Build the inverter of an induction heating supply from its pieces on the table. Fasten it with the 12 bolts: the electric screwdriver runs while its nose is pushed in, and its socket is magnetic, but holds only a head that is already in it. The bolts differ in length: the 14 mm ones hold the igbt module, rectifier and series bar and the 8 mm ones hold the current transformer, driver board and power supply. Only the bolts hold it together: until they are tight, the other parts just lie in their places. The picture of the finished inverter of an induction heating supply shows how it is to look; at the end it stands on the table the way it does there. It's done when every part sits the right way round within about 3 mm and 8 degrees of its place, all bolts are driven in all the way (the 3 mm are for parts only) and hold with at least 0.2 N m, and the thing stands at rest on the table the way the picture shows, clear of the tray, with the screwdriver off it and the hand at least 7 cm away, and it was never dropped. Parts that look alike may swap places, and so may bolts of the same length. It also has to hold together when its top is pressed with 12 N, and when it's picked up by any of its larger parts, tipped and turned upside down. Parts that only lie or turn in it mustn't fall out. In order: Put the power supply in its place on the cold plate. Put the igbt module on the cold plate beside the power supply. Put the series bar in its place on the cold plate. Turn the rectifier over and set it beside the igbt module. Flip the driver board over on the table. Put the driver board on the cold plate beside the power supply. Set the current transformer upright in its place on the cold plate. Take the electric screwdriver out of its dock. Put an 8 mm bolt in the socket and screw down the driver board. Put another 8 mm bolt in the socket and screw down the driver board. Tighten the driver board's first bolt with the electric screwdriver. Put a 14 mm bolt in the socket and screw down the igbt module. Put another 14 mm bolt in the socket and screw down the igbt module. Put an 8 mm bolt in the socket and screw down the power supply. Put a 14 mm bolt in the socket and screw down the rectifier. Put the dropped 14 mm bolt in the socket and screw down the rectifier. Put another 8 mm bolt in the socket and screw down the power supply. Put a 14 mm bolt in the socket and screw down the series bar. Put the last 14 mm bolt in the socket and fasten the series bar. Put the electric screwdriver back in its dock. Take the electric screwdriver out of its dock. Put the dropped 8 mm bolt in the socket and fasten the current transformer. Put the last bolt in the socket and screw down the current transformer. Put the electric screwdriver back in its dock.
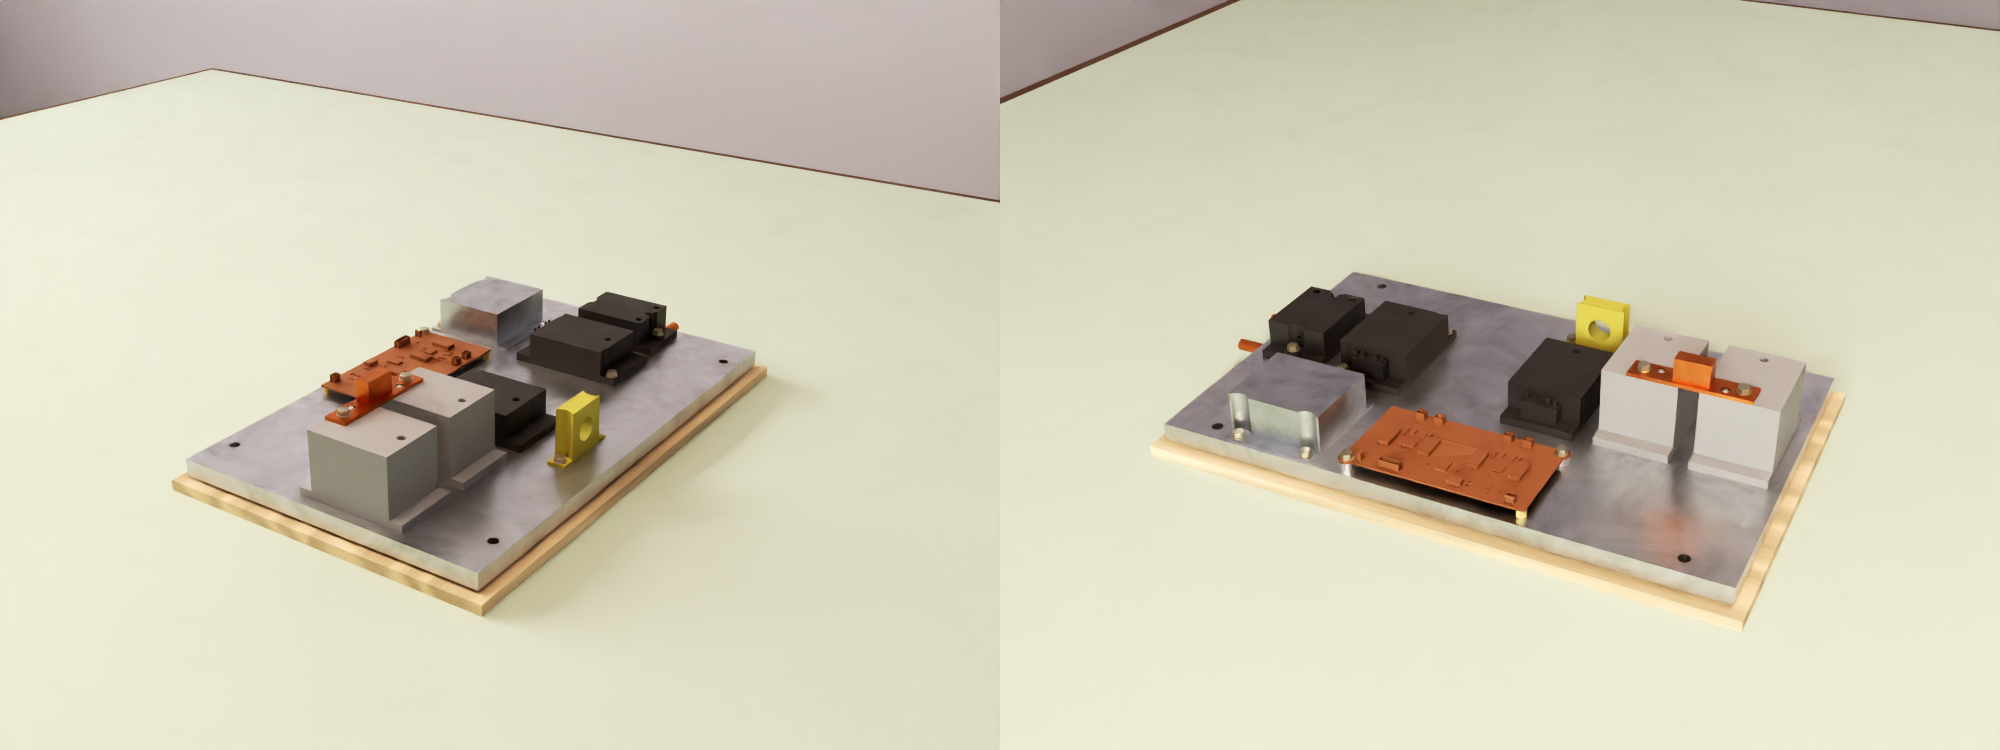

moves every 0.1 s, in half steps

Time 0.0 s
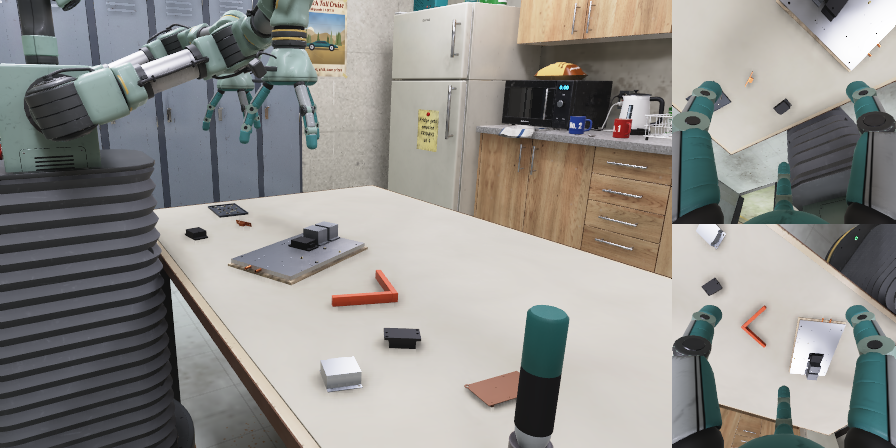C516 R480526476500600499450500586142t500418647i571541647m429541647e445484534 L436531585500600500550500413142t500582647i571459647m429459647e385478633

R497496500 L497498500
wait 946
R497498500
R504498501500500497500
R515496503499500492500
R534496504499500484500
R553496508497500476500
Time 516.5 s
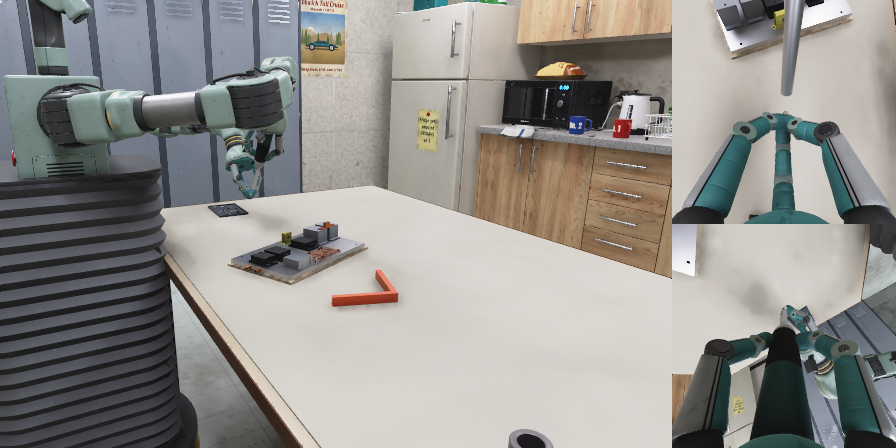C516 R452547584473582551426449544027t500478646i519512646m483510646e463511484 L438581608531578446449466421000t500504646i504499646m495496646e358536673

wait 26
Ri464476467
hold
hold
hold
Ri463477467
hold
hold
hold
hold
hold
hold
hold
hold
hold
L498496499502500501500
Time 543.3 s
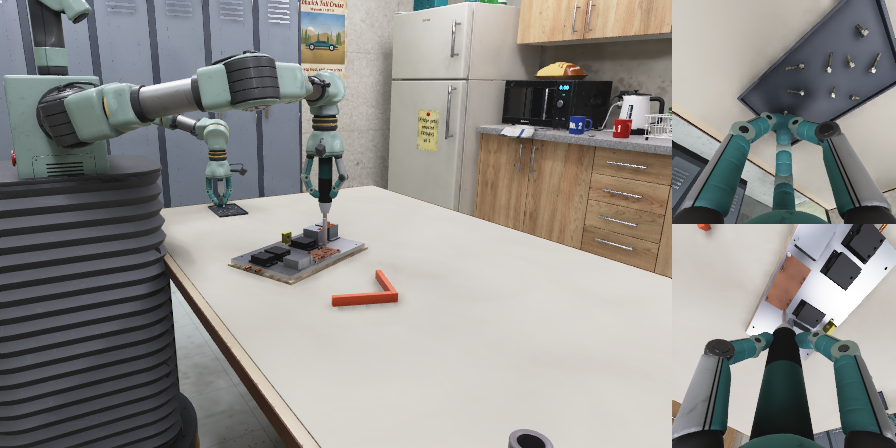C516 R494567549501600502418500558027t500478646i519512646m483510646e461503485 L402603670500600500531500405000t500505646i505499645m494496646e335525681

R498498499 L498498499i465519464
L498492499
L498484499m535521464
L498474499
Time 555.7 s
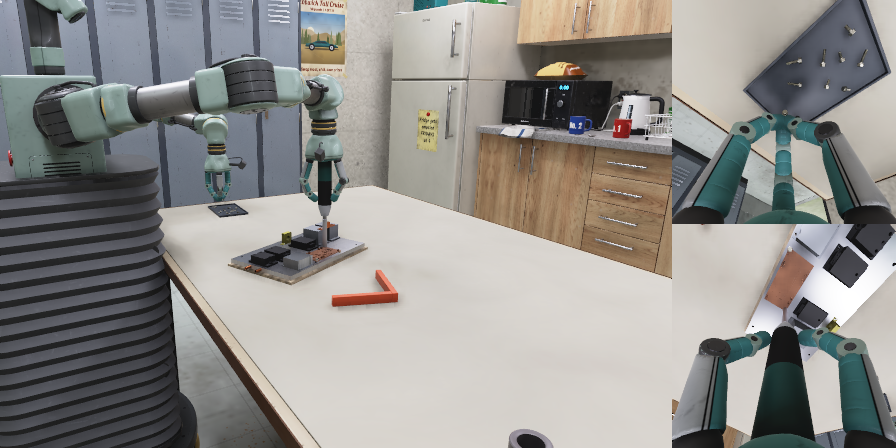C516 R494569550502600503418500558034t500475645i524513645m482513645e462505486 L401598670500600500531500405000t500504645i504499645m495496646e335522681

Rt500496501i503502501m494502501
Rt500495501m493502501
Rm493502501
hold
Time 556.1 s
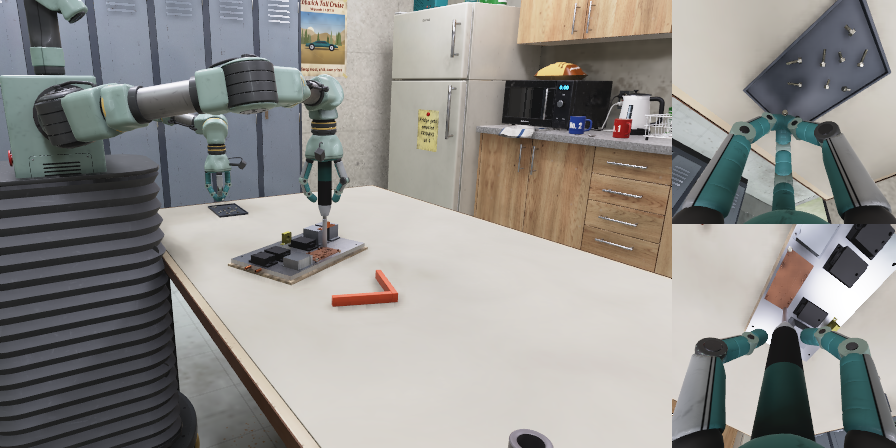C516 R494569550502600503418500558044t500470646i526515646m475515646e462505486 L401598670500600500531500405000t500504645i504499645m495496646e335522681

Rt500499500
Rt500499500
hold
hold
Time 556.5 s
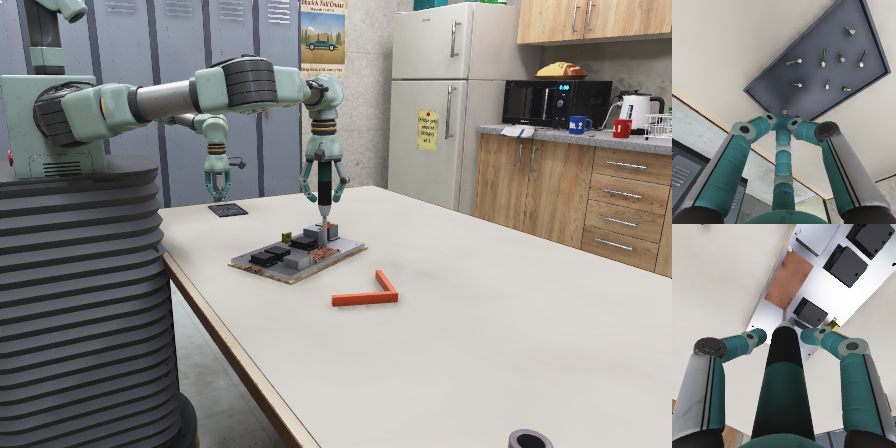C516 R494569550502600503418500558045t500469646i526515646m474516646e462505486 L401598670500600500531500405000t500504645i504499645m495496646e335522681

hold
hold
hold
hold
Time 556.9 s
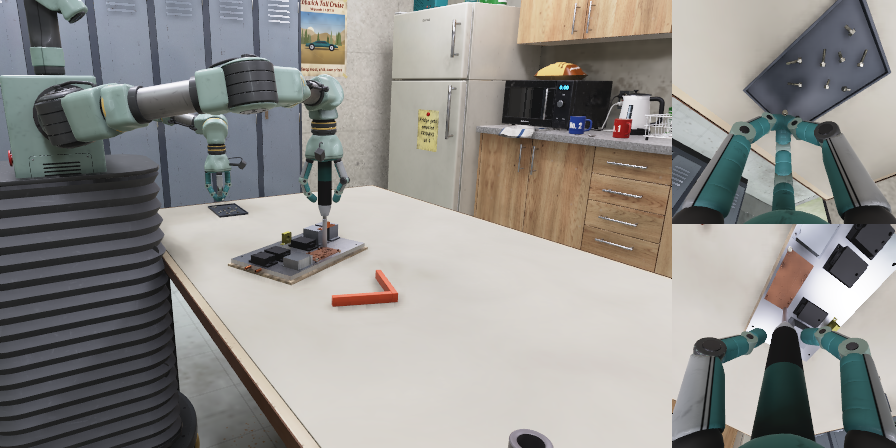C516 R494569550502600503418500558045t500469646i526515646m474516646e462505486 L401598670500600500531500405000t500504645i504499645m495496646e335522681

hold
Rt500503500i498499500m502499500
Rt500504500i496498500m503498500
Rt500504500m503498500
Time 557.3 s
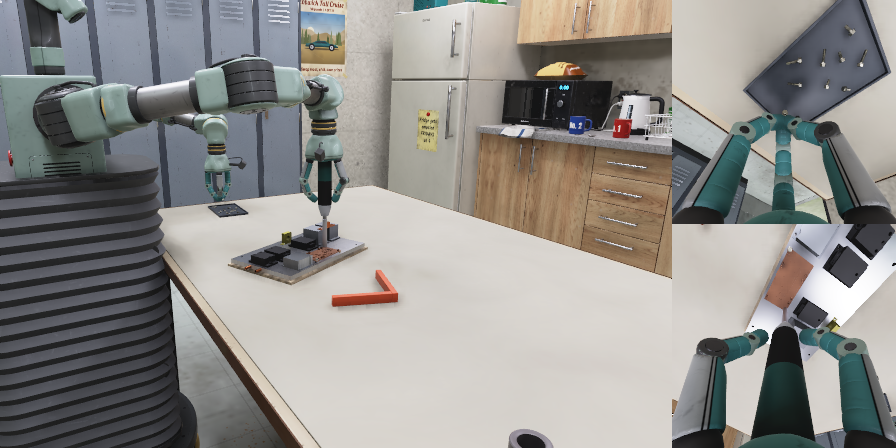C516 R494569550502600503418500558042t500471646i525514646m475515646e462505486 L401598670500600500531500405000t500504645i504499645m495496646e335522681

Rt500504500i496498500m503498500
Rt500504500i496498500m503498500
Rt500504500i500501500m503498500
Rt500499500i501501500m503498500
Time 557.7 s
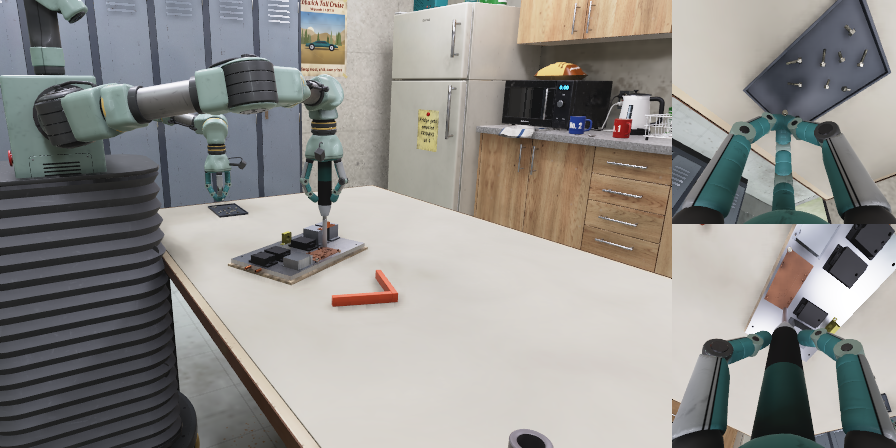C516 R494569550502600503418500558035t500475647i523513647m478513646e462505486 L401598670500600500531500405000t500504645i504499645m495496646e335522681

Rt500499500m503498500
Rm504498500
hold
Rm504498500
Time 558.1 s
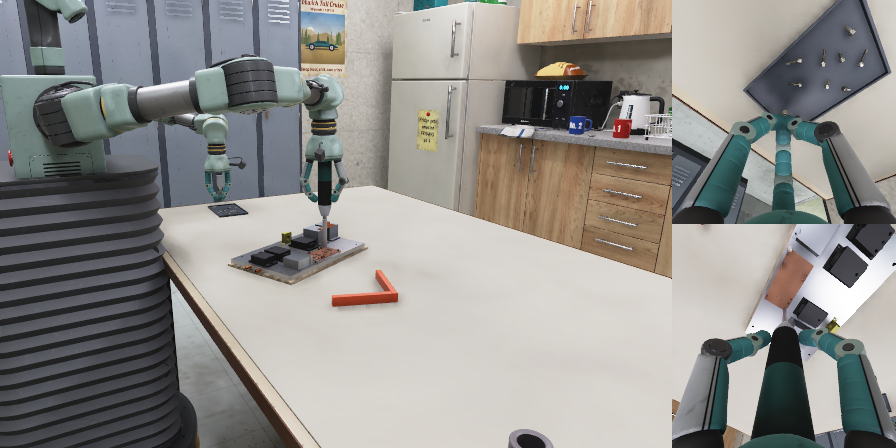C516 R494569550502600503418500558033t500474647i524514647m482510646e462505486 L401598670500600500531500405000t500504645i504499645m495496646e335522681

Rm504498500
Rt500504499i495497498m504497498
Rt500517493i479488490m519489488
Rt500527486i467481478m531482476
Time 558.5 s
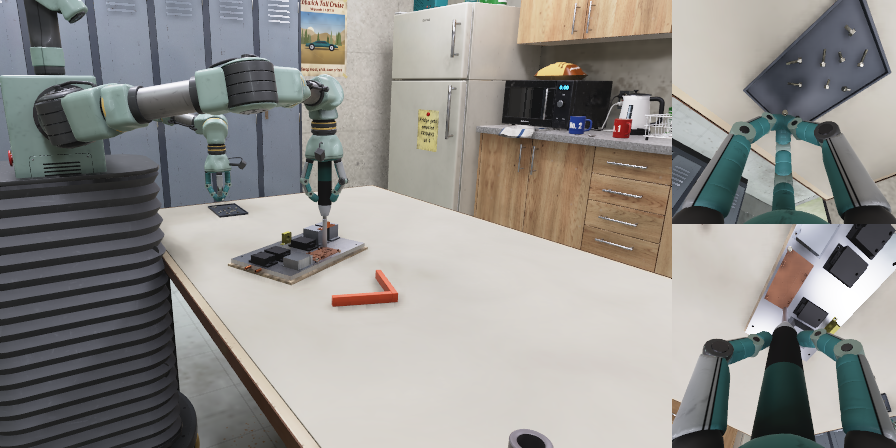C516 R494569550502600503418500558028t500477646i521513646m484509646e462505486 L401598670500600500531500405000t500504645i504499645m495496646e335522681

Rt500531482i463479472m535480470
Rt500530482
hold
R499550492
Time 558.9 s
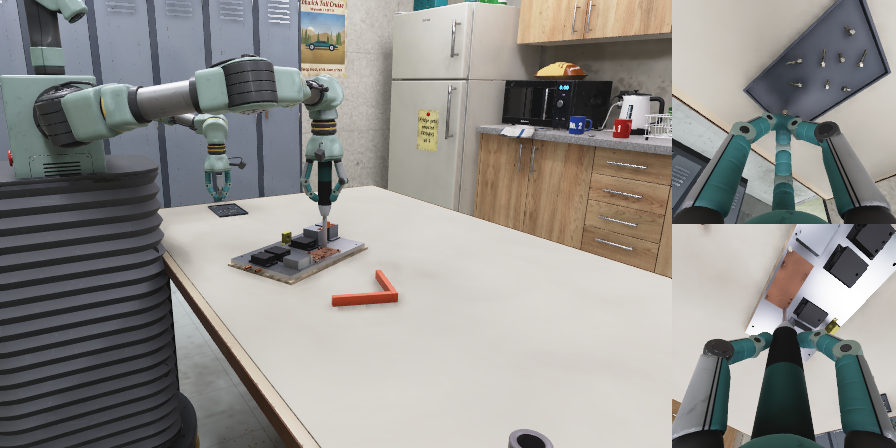C516 R494569550502600503418500558027t500478646i520513646m485509646e462505486 L401598670500600500531500405000t500504645i504499645m495496646e335522681

R499540492 L504492498
R499526492 L503484495
R499504492 L510474485498504499500
R499480492 L515468472495510497500
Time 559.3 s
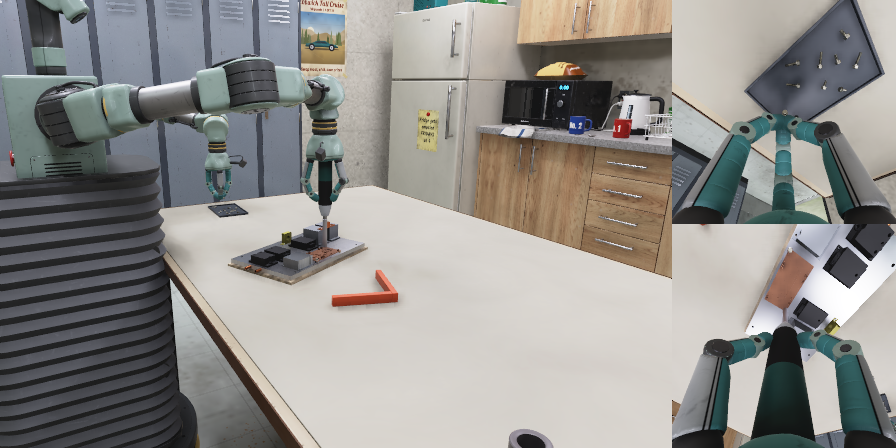C516 R495569550501600502418500557027t500478646i520513646m484509646e462504486 L403596670501600499530499405000t500504645i504499645m495496646e335521681

R496456492 L523462453490518493500
R495436494 L532460434487526491500
R495428494 L543462415482534487500
R495436497 L550468401482542485500
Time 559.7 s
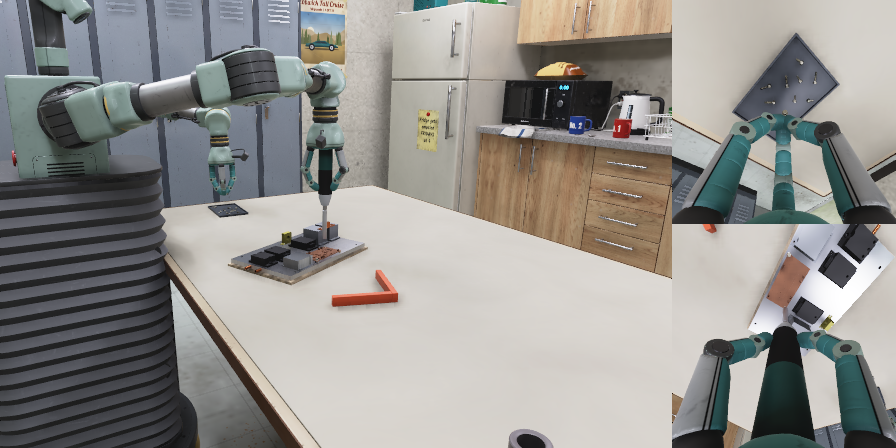C516 R495562549501600502418499558027t500478646i520513646m485509646e461500485 L407591661504600493519493402000t500504645i504499645m495496646e337520681

R497460498 L559476392479546481500
L562480387479546478500
L563480386479546478500
L564478384480546476500
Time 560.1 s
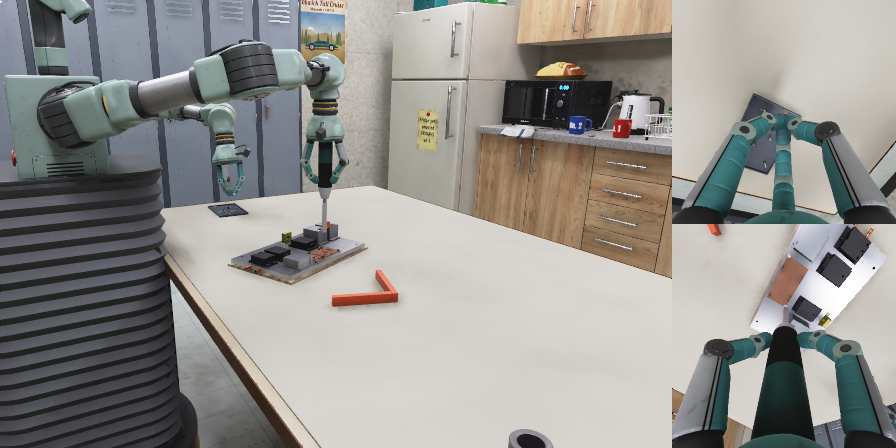C516 R494558549501600502418500558027t500478646i520513646m485509646e460498485 L418588644511597480493481402000t500504645i504499645m495496646e345521679

L563478386482546473500e561516479
Re501496508 L563478386482546470500
Ri465478473 L562480387482544470500
L560478390483542471500
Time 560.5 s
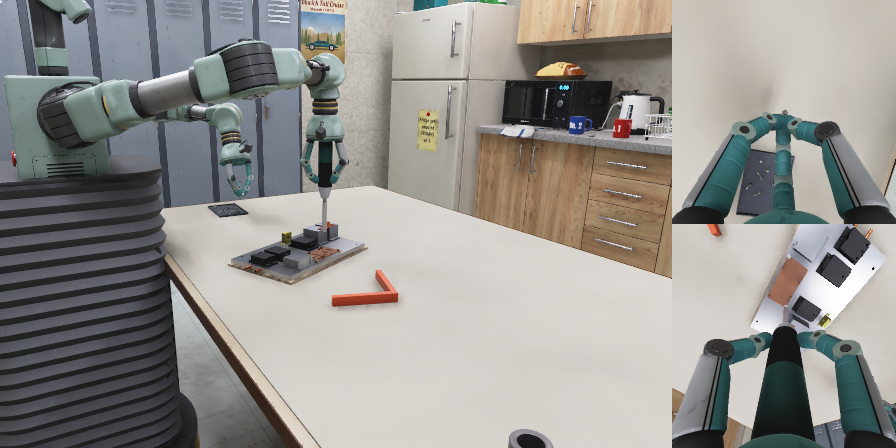C516 R495557549501600502418500558027t500478646i520513646m485509646e460497485 L430584623520592466462475411000t500504645i504499645m495496646e354523676

R497496500 L552484402485536472500
L543486418488530475500
L531488439491522481500
L521490456495516487500
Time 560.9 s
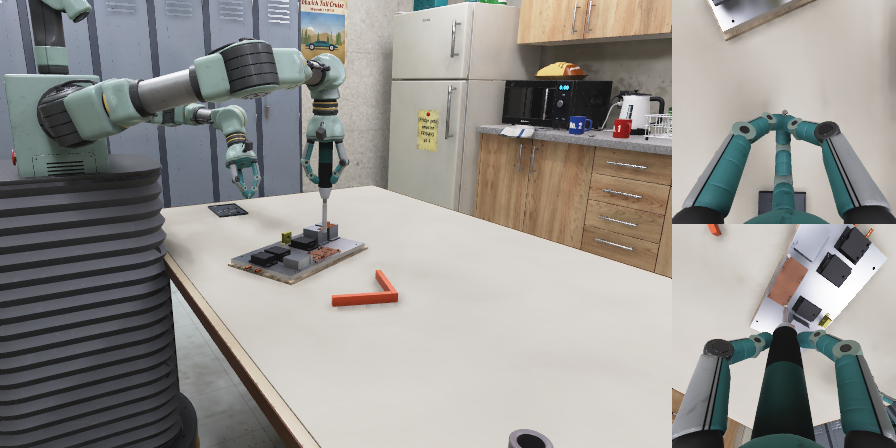C516 R495558549501600502418500558027t500478646i520513646m485509646e460497485 L437582610524587457445475420000t500504645i504499645m495496646e361526672

L510494475
L504496488498504496500
hold
hold
hold
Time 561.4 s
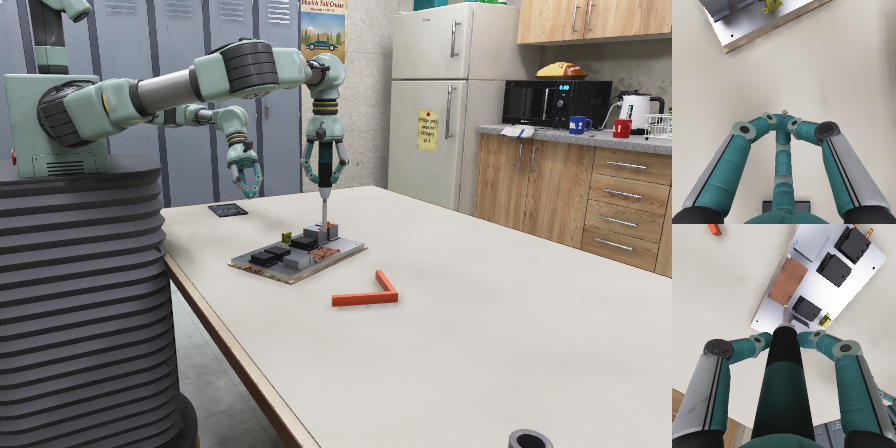C516 R495558549501600502418500558027t500478646i520513646m485509646e460497485 L438581608525586455442476422000t500504645i504499645m495496646e363527671

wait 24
R496492499
R497488498t500529483
R496484492500502500500m535480470
R495480479500508500500
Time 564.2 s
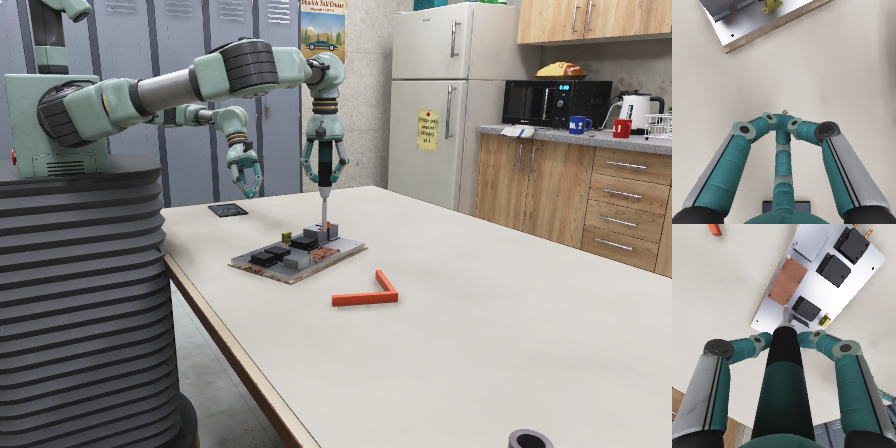C516 R494557549501600502418500558027t500478646i520513646m485509646e460496485 L438581608525586455442476422000t500504645i504499645m495496646e363527671

R492482463501516498500
R489486443501526498500
R484494425501534498500
R482506411501540498500i465479472
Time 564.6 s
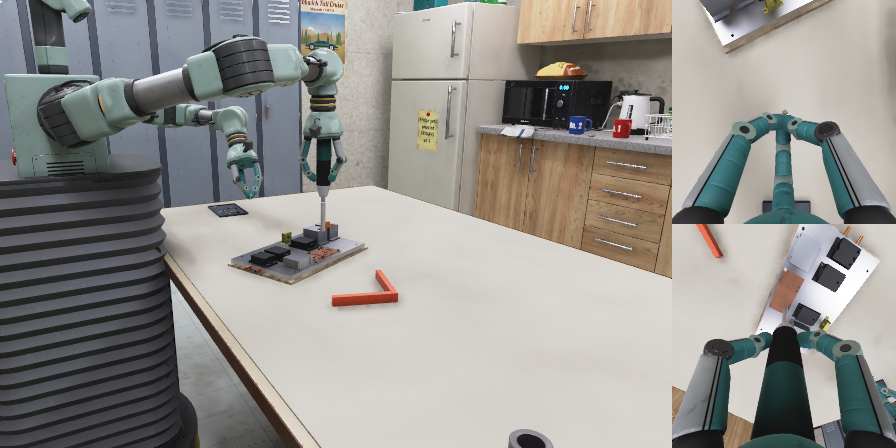C516 R493555541502600502426500567027t500478646i520513646m485509646e459496477 L438581608525586455442476422000t500504645i504499645m495496646e363527671

R481518409501542498500
R481530416501538498500
R484534432501530498500
R488534455500522500500
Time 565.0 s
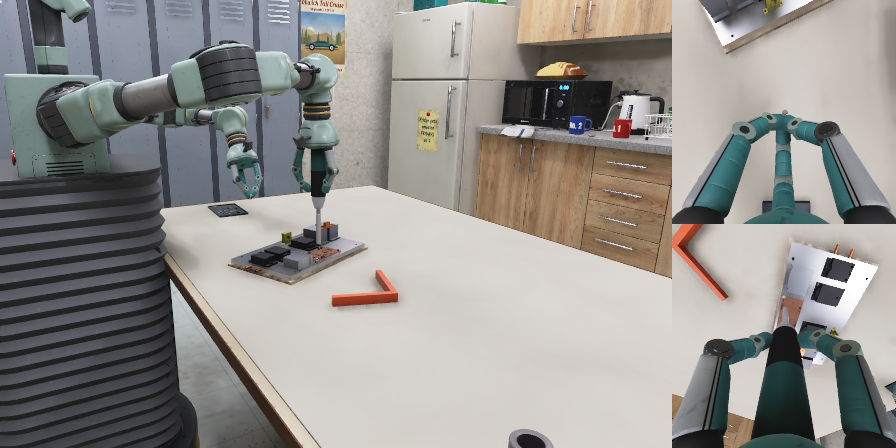C516 R491560527503600503441500581027t500478646i520513646m485509646e455500463 L438581608525586455442476422000t500504645i504499645m495496646e363527671

R492530473
R495522487500506500500
R496514495
hold
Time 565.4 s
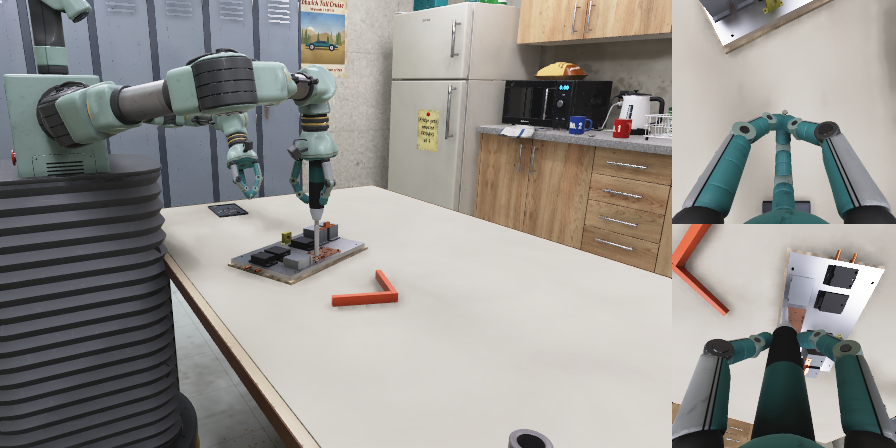C516 R491565524503600503446499584027t500478646i520513646m485509646e454503460 L438581608525586455442476422000t500504645i504499645m495496646e363527671

hold
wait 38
R497496500
R497498500
R497500500
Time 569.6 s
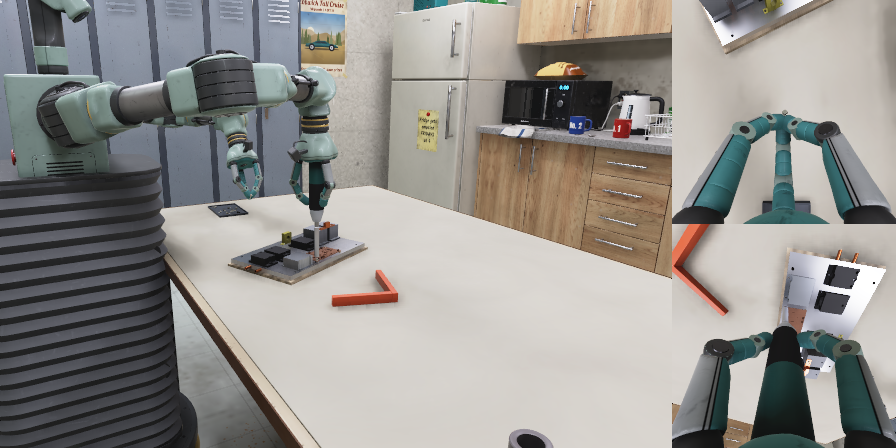C516 R491565524503600503446499584027t500478646i520513646m485509646e455504460 L438581608525586455442476422000t500504645i504499645m495496646e363527671

R499502502
hold
R496500502
R496498502
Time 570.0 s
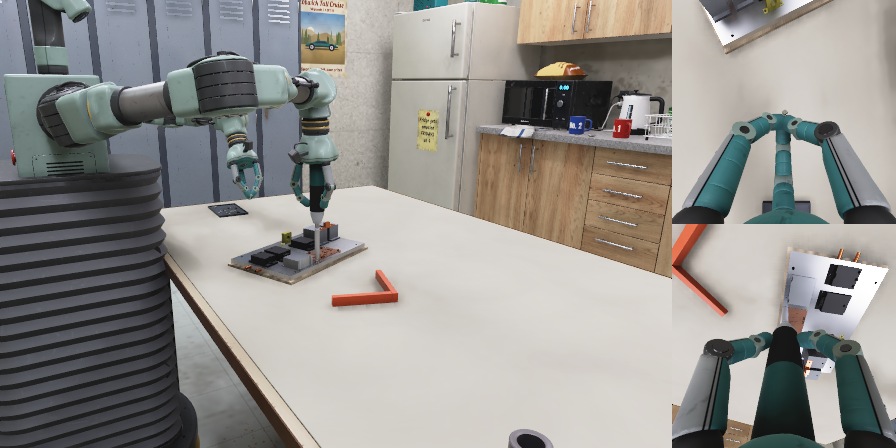C516 R491567524503600503446499584027t500478646i520513646m485509646e455504460 L438581608525586455442476422000t500504645i504499645m495496646e363527671

R496498502
hold
R496496502
R494496501
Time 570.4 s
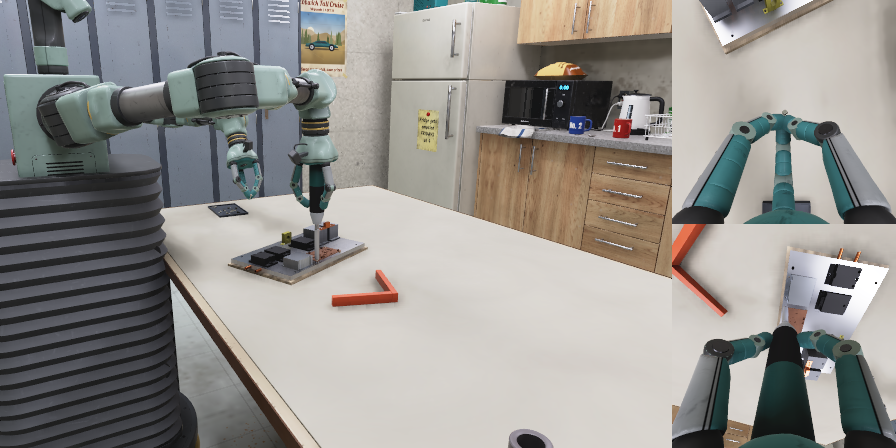C516 R491567524503600503446499584027t500478646i520513646m485509646e455504460 L438581608525586455442476422000t500504645i504499645m495496646e363527671

R494496498
R497496498
R500496497
R500494500
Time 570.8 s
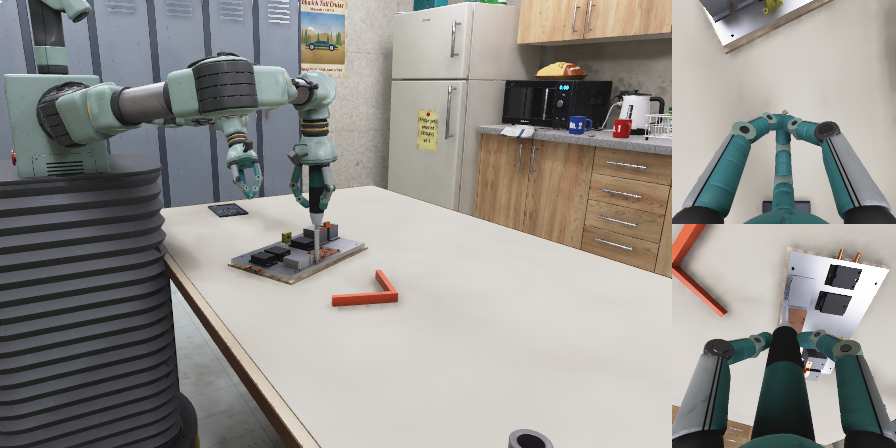C516 R491567524503600503446499584027t500478646i520513646m485509646e455505460 L438581608525586455442476422000t500504645i504499645m495496646e363527671

R499494502
Ri465478472
R496496502
hold
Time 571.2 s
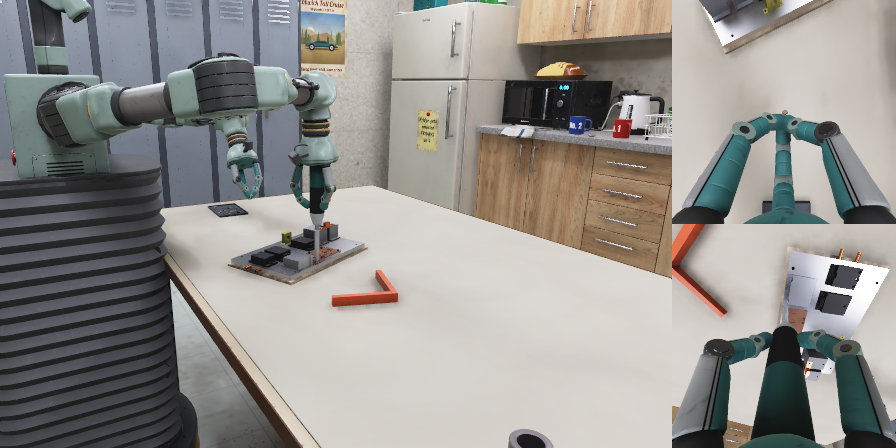C516 R491567524503600503446499584027t500478646i520513646m485509646e455505460 L438581608525586455442476422000t500504645i504499645m495496646e363527671

hold
hold
hold
hold
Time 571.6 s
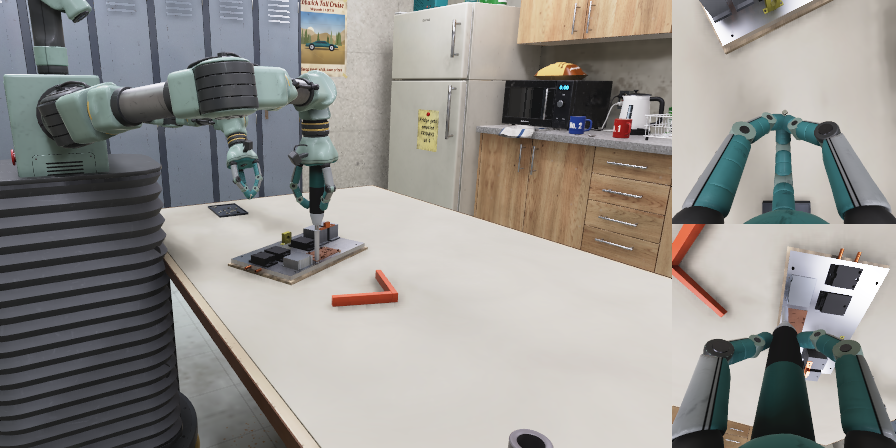C516 R491567524503600503446499584027t500478646i520513646m485509646e455505460 L438581608525586455442476422000t500504645i504499645m495496646e363527671

hold
hold
hold
hold
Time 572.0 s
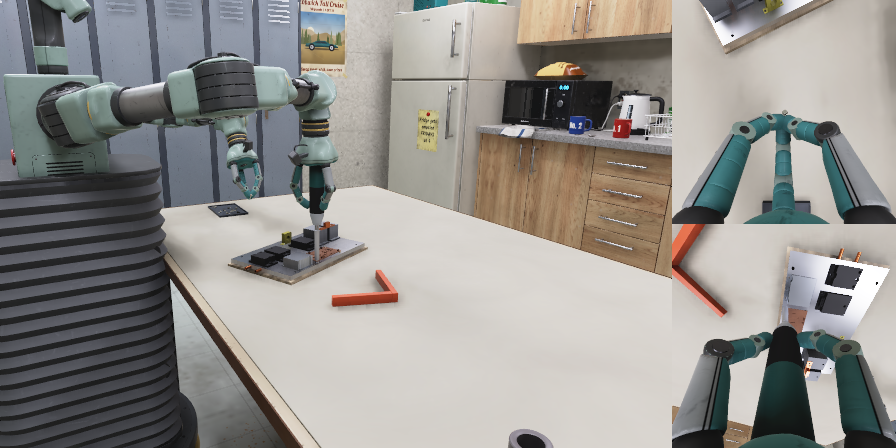C516 R491567524503600503446499584027t500478646i520513646m485509646e455505460 L438581608525586455442476422000t500504645i504499645m495496646e363527671

R496502499
R496520499
R496538499
R496548499
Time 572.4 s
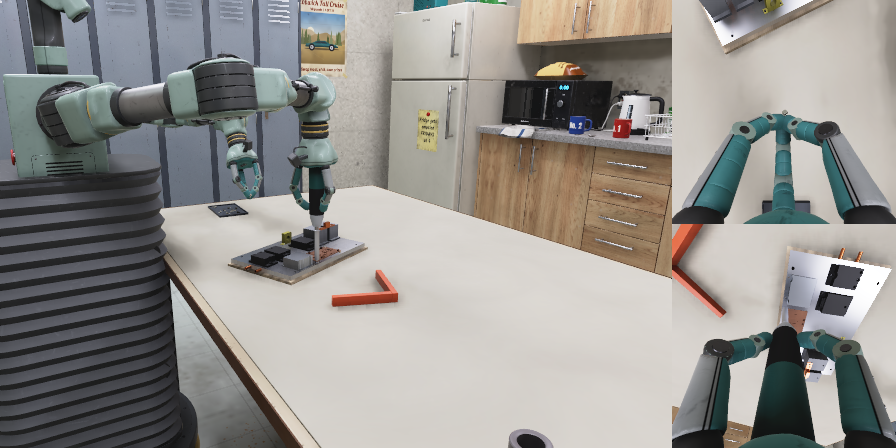C516 R491569524504600503446499584027t500478646i520512646m485509646e455506460 L438581608525586455442476422000t500504645i504499645m495496646e363527671

R497554498
R500556497
Ri464479473 L504500501500500500500
hold
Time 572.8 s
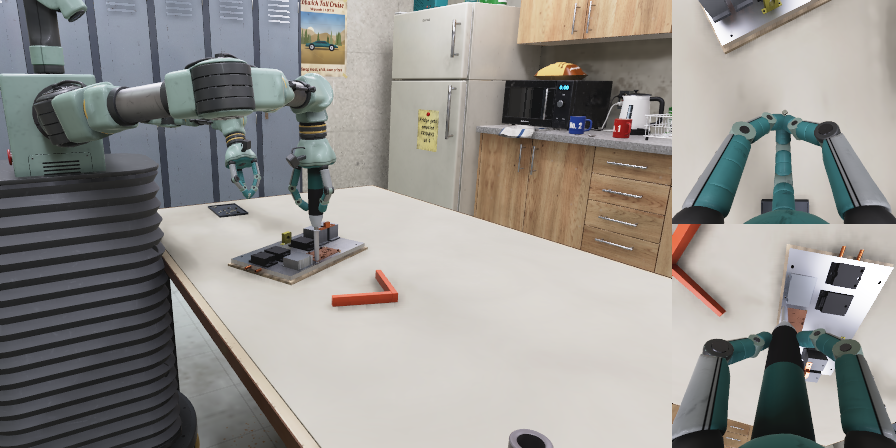C516 R490569525505600503446501584026t500477646i521512646m486508645e455506461 L437581608525586455442476422000t500504645i504499645m495496646e363527671

hold
hold
hold
hold
